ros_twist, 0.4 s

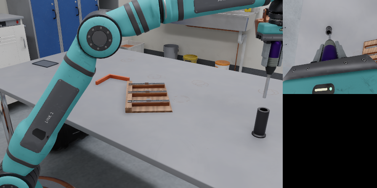R 830 -394 270, -1 0 -100, -85 53 1, 35. Base. Camera 40 -858 526, 49 77 -41, 84 -54 -1

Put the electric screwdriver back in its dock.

twist: {linear: {x: 0.004, y: -0.006, z: -0.023}, angular: {x: 0.00, y: 0.00, z: 0.00}}
gripper: {position: 0.000}
cmd_vel: {linear: {x: 0.000, y: 0.000}, angular: {z: 0.000}}
